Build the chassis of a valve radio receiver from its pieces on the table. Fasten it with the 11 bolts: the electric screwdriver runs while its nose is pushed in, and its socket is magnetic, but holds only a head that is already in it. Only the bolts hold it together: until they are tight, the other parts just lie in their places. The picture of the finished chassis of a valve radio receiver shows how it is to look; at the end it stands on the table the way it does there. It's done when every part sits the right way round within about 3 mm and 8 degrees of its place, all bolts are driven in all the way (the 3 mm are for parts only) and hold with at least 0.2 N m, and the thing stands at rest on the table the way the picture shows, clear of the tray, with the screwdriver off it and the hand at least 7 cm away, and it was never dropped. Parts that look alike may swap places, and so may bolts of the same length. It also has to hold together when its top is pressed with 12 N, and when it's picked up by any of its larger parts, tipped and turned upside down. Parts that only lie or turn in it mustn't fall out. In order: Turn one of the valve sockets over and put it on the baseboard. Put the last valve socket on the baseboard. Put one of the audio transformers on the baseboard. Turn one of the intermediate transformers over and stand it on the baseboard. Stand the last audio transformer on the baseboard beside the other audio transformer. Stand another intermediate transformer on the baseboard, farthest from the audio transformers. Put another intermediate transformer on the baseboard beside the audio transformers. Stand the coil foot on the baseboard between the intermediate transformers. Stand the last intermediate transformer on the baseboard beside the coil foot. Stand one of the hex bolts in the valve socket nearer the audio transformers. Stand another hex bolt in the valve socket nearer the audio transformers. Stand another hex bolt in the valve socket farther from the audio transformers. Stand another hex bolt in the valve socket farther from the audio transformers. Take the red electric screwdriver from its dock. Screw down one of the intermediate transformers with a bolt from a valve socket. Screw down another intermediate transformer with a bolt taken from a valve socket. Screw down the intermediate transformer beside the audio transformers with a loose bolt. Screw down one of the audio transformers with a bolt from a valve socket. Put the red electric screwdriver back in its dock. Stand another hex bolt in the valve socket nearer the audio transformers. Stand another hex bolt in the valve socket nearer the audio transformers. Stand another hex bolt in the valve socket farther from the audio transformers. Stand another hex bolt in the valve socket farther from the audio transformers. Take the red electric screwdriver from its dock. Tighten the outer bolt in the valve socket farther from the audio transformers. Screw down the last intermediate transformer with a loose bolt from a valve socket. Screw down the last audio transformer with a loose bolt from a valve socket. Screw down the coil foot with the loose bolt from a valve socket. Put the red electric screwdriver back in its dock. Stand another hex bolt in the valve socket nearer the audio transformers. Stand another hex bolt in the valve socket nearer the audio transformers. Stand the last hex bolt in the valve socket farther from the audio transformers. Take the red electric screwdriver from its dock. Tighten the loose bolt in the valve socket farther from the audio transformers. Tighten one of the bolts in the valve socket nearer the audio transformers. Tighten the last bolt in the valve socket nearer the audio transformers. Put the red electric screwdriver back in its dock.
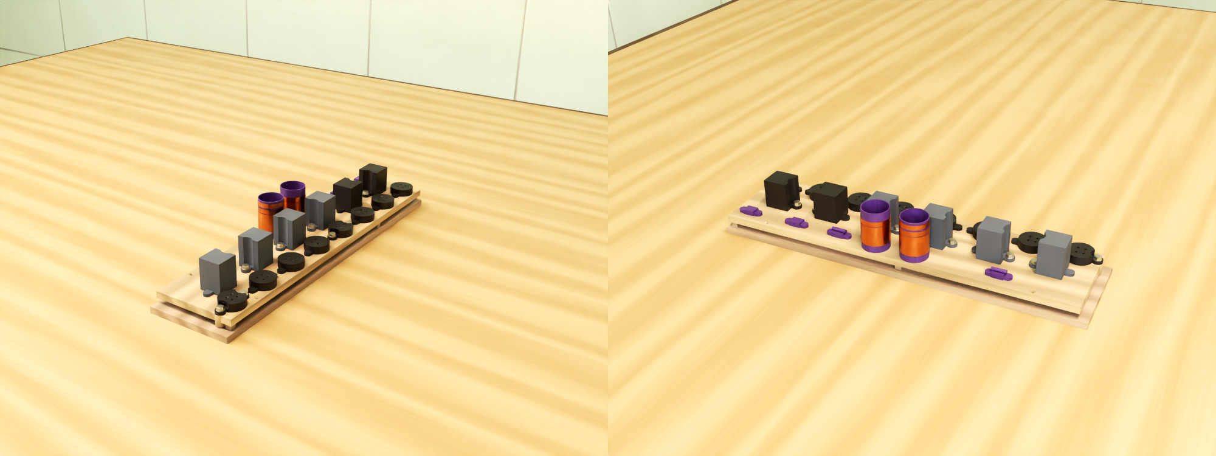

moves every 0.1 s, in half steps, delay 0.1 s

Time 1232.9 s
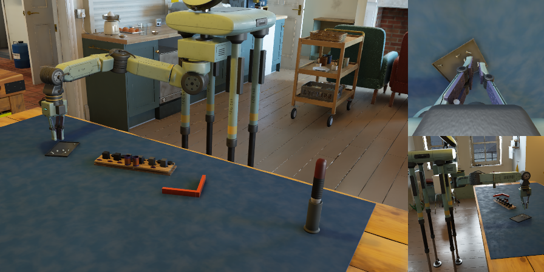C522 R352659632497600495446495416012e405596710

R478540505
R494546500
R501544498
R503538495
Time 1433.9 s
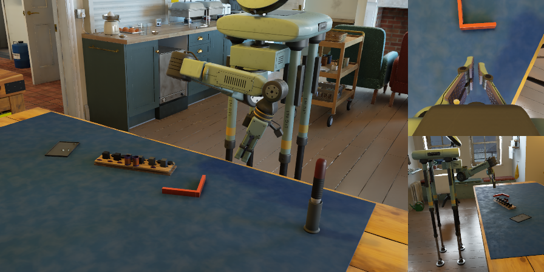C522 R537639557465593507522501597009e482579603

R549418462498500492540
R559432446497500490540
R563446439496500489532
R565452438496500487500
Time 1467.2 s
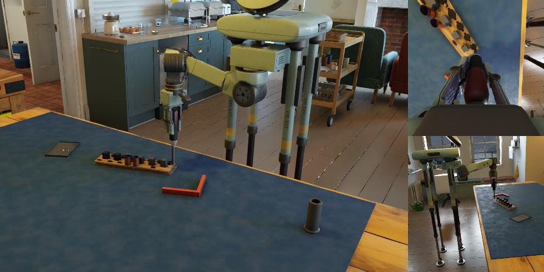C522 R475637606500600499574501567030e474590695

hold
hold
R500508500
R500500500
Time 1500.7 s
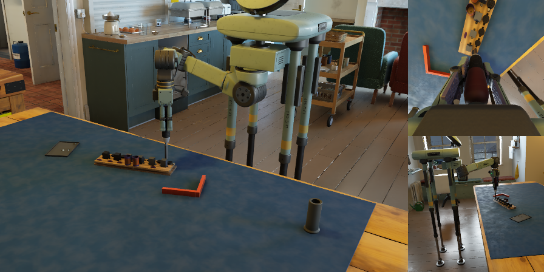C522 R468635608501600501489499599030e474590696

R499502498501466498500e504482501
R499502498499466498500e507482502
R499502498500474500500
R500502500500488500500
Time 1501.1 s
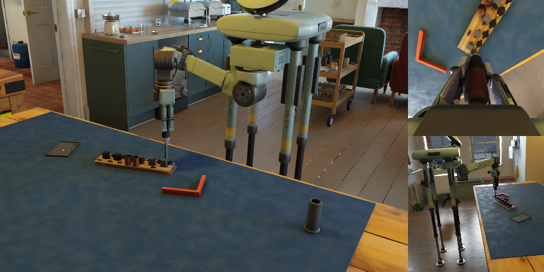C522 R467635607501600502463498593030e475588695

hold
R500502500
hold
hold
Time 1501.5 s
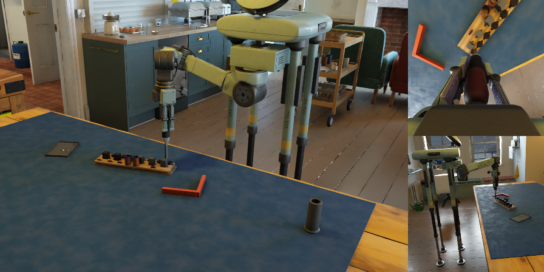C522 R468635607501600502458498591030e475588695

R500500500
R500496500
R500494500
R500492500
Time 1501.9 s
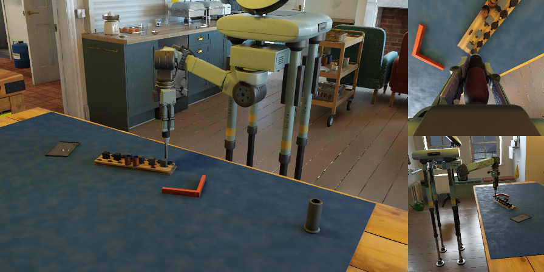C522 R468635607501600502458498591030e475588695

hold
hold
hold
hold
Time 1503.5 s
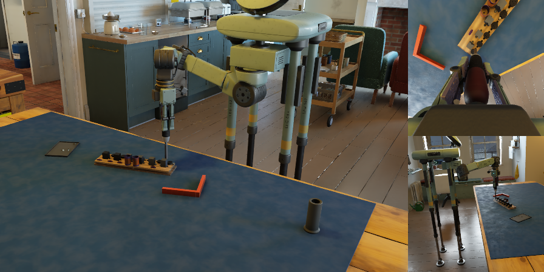C522 R468634607501600502459498591030e475588695

R498496501
R498494501
R500494500
R502492499
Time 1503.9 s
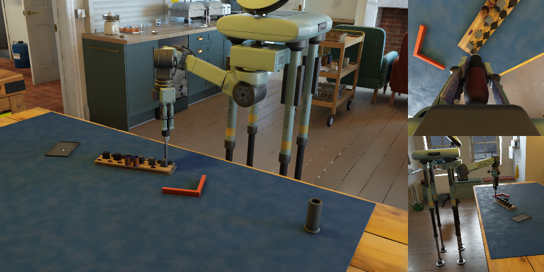C522 R467634607501600502459498591030e475588695

R500488500
R499478502
R492468502
R473460500
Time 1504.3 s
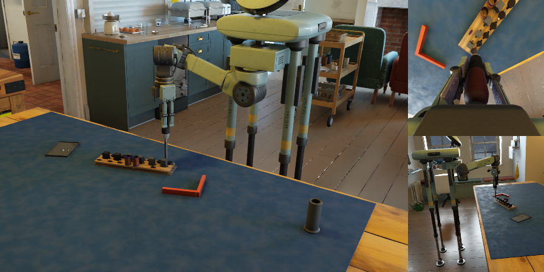C522 R467630607501600502459498591030e475587695

R449462497
R424478496
R413496495
R427510495
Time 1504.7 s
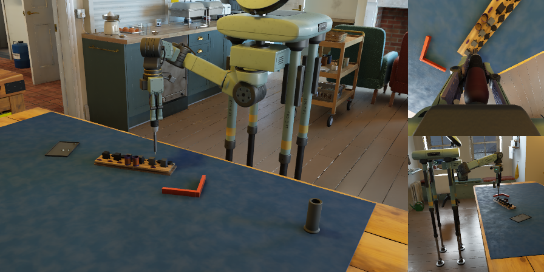C522 R452624607502600502459499591030e473586690

R455518495499500502500
R479522498
R492522500
R500512500
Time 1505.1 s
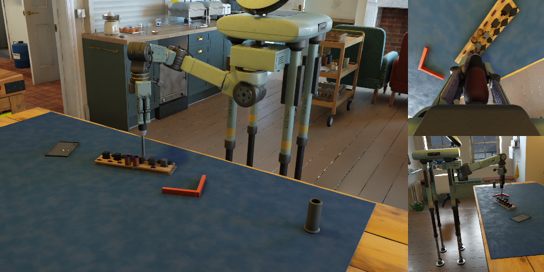C522 R445628606501600502459499591030e472588689

hold
hold
hold
hold
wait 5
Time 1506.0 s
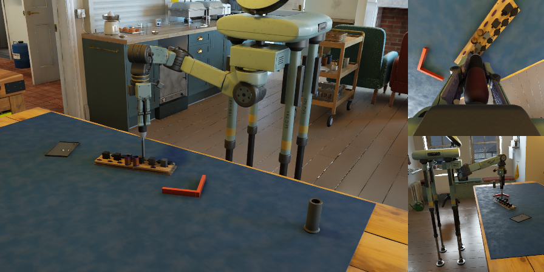C522 R446629606501600502459499591030e472589689

hold
hold
hold
hold
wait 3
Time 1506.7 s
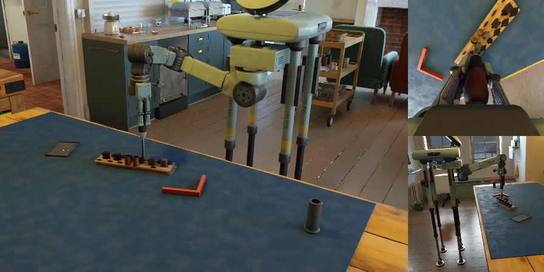C522 R446629606501600502459499591030e472589689

hold
hold
hold
hold
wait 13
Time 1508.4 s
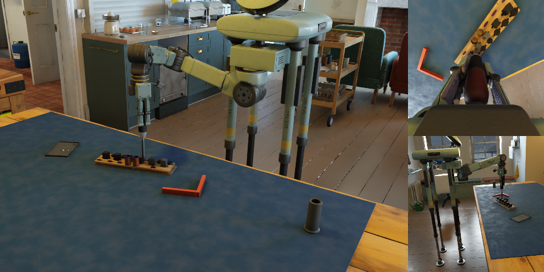C522 R446629606501600502459499591030e472589689

hold
hold
hold
hold
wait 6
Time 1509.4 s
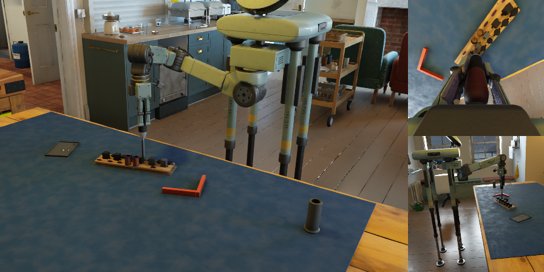C522 R446629606501600502459499591030e472589689

hold
hold
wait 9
R501500502
R501502502
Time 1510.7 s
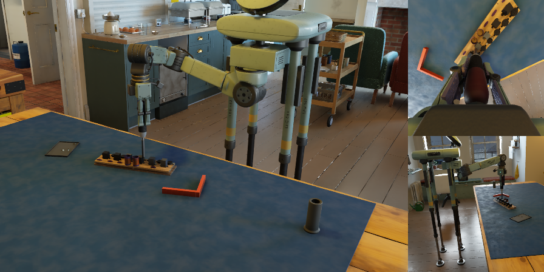C522 R446629606501600502459499591030e472589689

R500504500
R500506500e501496502
R500508500
R498508501
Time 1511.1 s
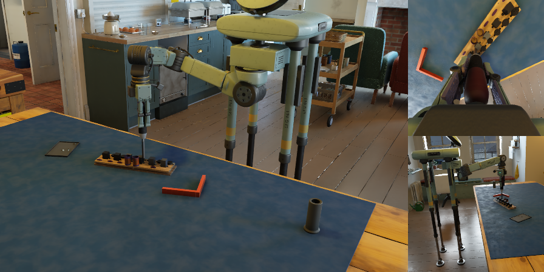C522 R446631606501600502459499591030e472589690

R500506500
R500504500
hold
R500502500
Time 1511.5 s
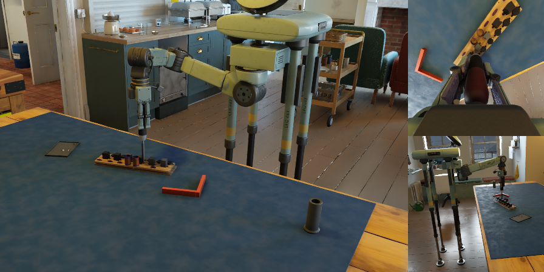C522 R445633606501600502459499591030e471590690

hold
R500502500
hold
R500502500
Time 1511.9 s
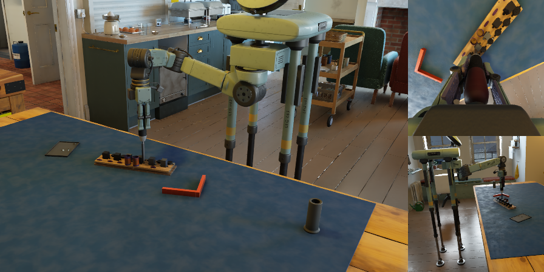C522 R445634606501600502459499591030e471590690

R500502500
R500502500
R500502500
R500504500
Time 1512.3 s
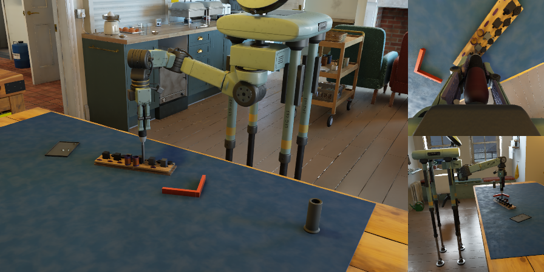C522 R445634606501600502459499591030e471590690

R500504500
R500504500
R500498500
hold
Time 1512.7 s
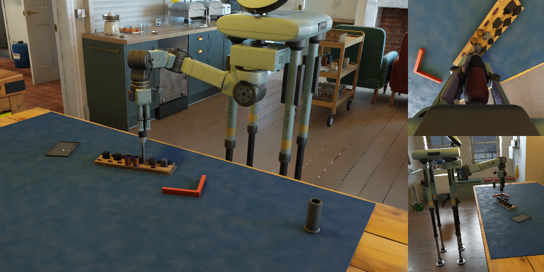C522 R445635606501600502459499591030e471591690

hold
hold
hold
hold
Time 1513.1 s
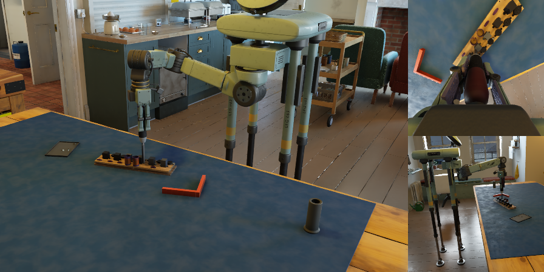C522 R445635606501600502459499591030e471591690

hold
hold
R500502500
R500506500
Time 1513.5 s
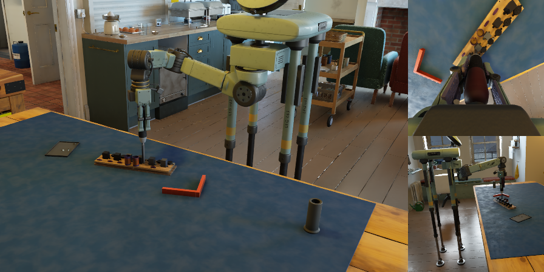C522 R445635606501600502459499591030e471591690

R500512500
R500516500
R500514500
hold
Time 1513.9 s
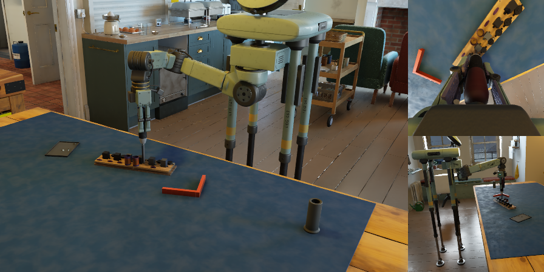C522 R445636606500600502459499591030e471591690

R500512500
hold
hold
hold
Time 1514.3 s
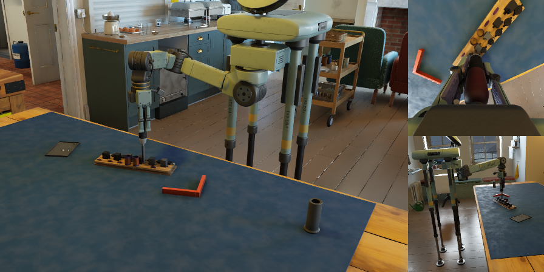C522 R446636606500600502459499591030e471591690

R498512501
hold
R500512500
R500514500
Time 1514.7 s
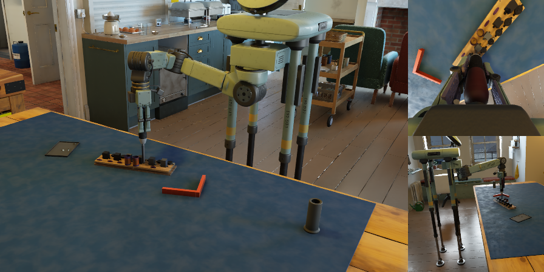C522 R445636606501600501459499591030e471592690

hold
hold
R499514498
hold
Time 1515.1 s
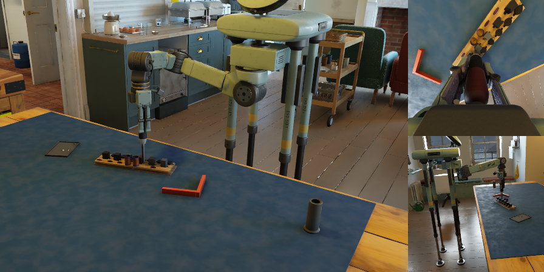C522 R445636606500600502459499591030e471592690

hold
R498514501
hold
R498514501
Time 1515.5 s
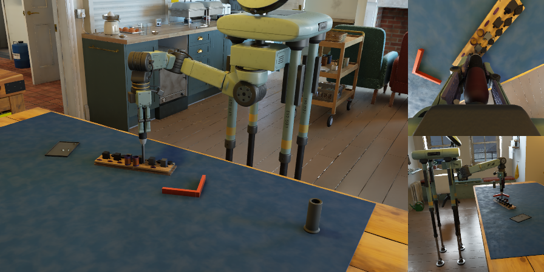C522 R445636606501600502459499591030e471592690

R498514501
hold
R498516501
hold
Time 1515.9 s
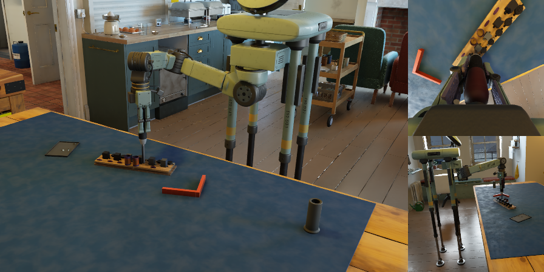C522 R445637607501600501459499591030e471592690

R500516500
hold
R500516500
hold
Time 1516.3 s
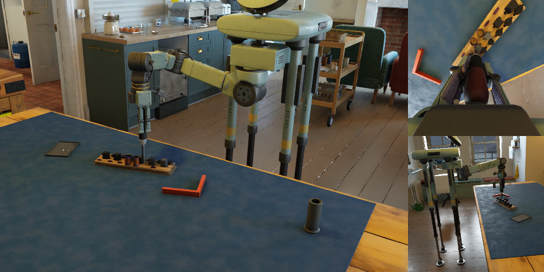C522 R445637607500600501459499591030e471592691

hold
hold
hold
hold
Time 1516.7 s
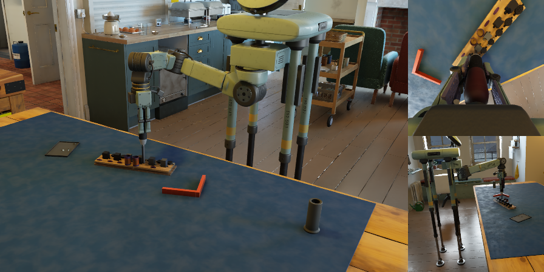C522 R445637607500600501459499591030e471592691

R499514498
hold
R500516500
R500516500
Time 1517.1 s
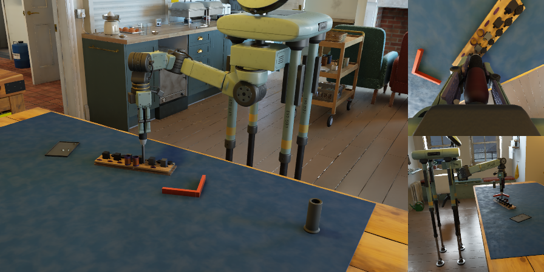C522 R445637606500600502459499591030e471592690

hold
hold
hold
hold
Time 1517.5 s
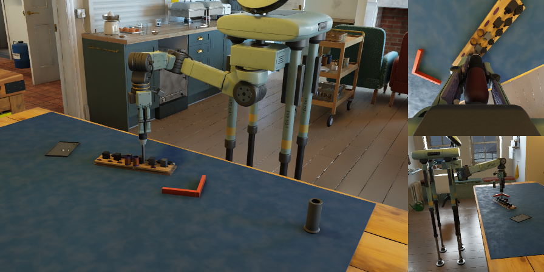C522 R446637606500600501459499591030e471592691

hold
hold
hold
hold
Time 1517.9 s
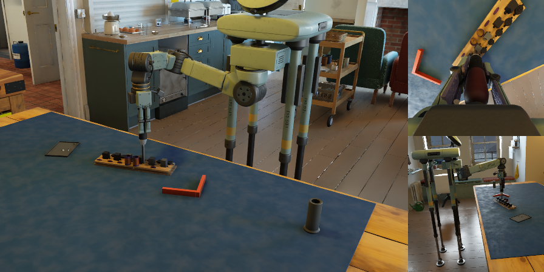C522 R446637606500600501459499591030e471592691

hold
hold
R500510500
R500502500
R508498498502500506500
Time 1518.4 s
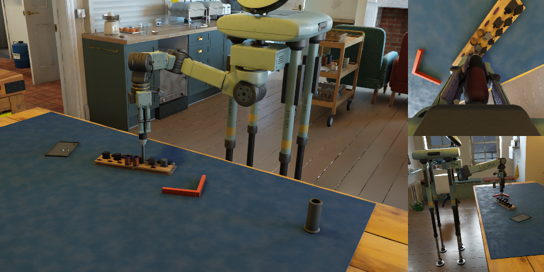C522 R446637606500600501459499591030e471592691

R517500495504500511500
R524504495503500518500
R525506494504500520500
R527506494505500522500
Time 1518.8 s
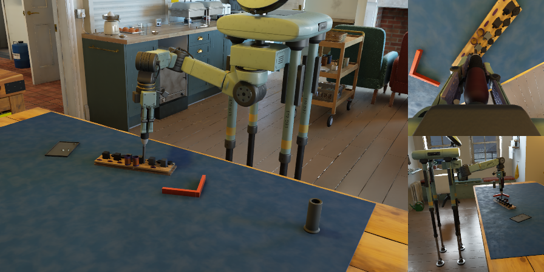C522 R449636606492600503459493591030e472589691

R527508492506500521500
R527508492506500521500
R529510491507500523500
R527510492505500522500
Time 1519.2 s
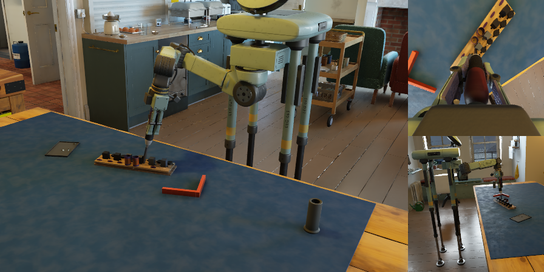C522 R455637604476597508461483590030e473584690

R525510492504500520500
R519502492502500514500
R511494495
R506490498
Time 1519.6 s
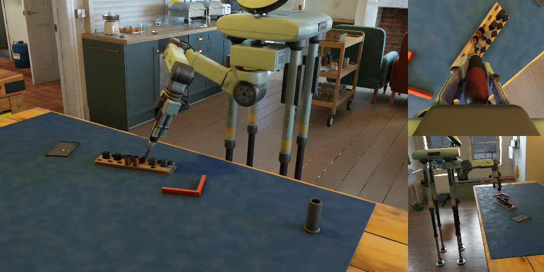C522 R460639602462592512464474590030e473579685

R502494501
hold
hold
hold
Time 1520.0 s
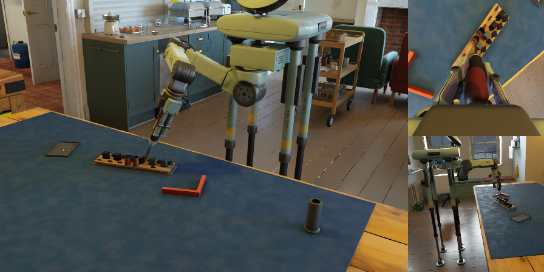C522 R461638602462592511464475590030e473579685

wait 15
R500498500502500499500
R494490502500500494500
R486482502496500487500
R473470506493500477500
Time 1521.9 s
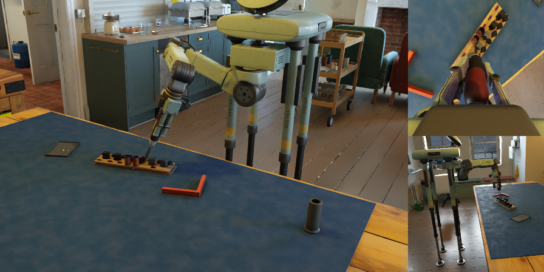C522 R461637602464593511464475590030e473579685

R463462509493500469500
R464452511491504471500
R469444514494510479500
R476456516493532490500
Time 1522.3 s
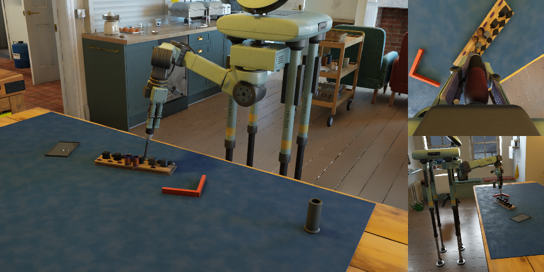C522 R454629604484599506461488591030e474583689

R479482515491558497500
R481496514491572499500
R480498517491576499500
R480498517491576499500
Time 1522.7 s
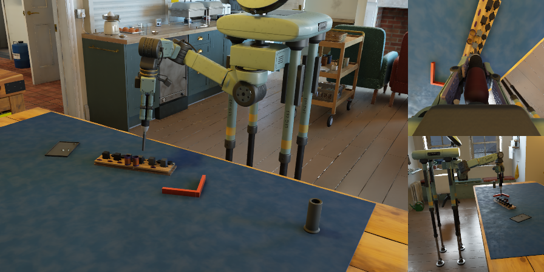C522 R449624607491600504497496600030e475580691

R480500517493576498500
R480500517495576497500
R478498517493574498500e503504510
R478496517493576496500
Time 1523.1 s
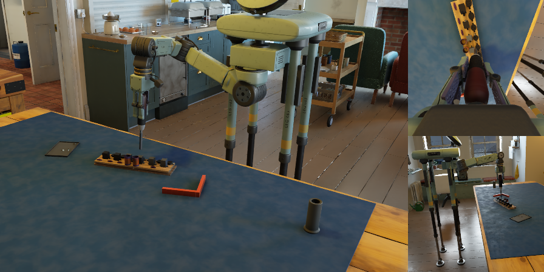C522 R444624611495600502552501586030e478578693

R478498517494578495500e504502505
R479498515497576497500
R481498514497574497500
R483504513499566496500
